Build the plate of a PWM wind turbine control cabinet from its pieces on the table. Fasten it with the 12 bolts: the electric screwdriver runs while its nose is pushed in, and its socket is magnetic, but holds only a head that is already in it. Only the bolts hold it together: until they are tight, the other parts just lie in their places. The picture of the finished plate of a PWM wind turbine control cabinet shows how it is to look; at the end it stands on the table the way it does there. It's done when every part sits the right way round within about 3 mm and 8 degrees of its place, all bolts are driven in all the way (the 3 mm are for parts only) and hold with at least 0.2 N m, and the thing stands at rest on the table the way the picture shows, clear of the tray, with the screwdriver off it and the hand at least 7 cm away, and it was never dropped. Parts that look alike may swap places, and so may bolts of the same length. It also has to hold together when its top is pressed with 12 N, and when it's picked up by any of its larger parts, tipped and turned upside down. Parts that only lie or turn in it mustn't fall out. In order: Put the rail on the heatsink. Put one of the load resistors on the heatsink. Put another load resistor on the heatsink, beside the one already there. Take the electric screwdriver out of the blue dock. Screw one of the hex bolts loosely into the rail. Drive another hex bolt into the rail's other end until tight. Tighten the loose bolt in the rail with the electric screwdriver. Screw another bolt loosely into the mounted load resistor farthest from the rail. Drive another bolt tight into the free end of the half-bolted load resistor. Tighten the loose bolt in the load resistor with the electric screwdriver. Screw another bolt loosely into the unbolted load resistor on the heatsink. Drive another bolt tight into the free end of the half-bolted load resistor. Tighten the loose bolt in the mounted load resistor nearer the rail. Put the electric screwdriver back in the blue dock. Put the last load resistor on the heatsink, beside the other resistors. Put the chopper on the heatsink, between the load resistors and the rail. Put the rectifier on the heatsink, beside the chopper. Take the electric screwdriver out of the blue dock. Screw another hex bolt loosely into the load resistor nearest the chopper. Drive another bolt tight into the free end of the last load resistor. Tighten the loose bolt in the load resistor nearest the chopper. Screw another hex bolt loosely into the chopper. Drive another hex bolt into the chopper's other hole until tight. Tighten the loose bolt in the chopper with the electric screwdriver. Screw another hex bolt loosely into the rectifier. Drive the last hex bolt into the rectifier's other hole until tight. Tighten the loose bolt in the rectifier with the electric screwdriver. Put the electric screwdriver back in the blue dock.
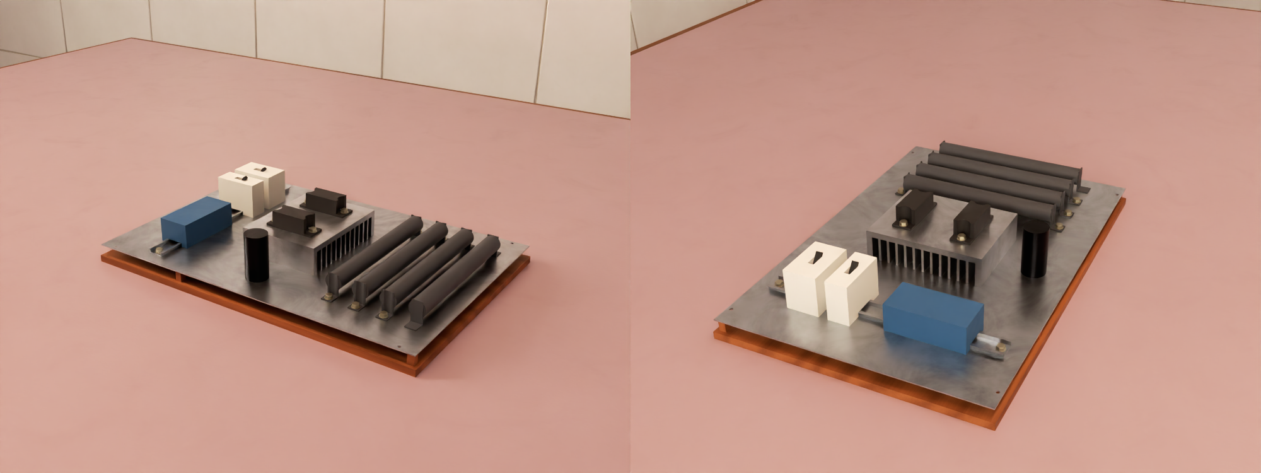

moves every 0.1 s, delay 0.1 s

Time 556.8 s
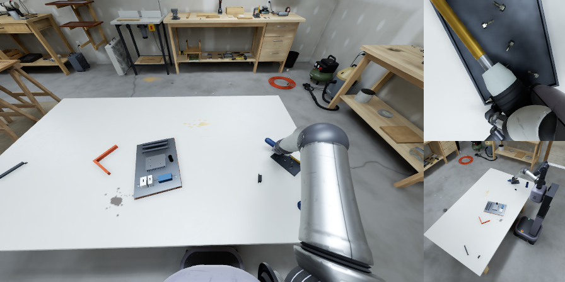C550 R597657376550523583473596490000t514556598i518560604m504531601r490544600e561566301 E500550

R502496496504501498500
hold
hold
hold
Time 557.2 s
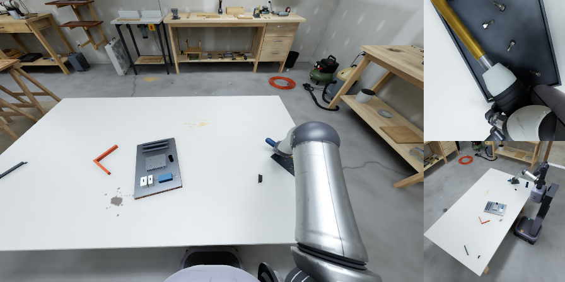C550 R598656375552518583475597495000t514556598i518560604m504531601r490544600e558566302 E500550

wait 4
R499499500
R499499500501500499500
R499497500506503496500e477508506
R500495498510504494500
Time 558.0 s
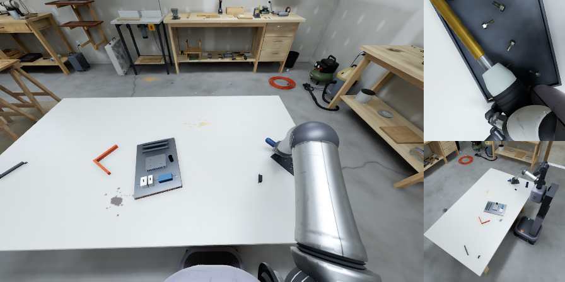C550 R598656375553517583475597495000t514556598i518560604m504531601r490544600e557566303 E500550

R500494496509503494500
R501495495
R502496496503501498500
hold
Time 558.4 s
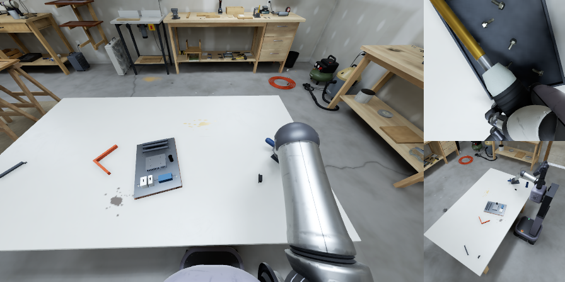C550 R598655375556507582481598505000t514556598i518560604m504531601r490544600e549568304 E500550

R501499498
hold
hold
hold
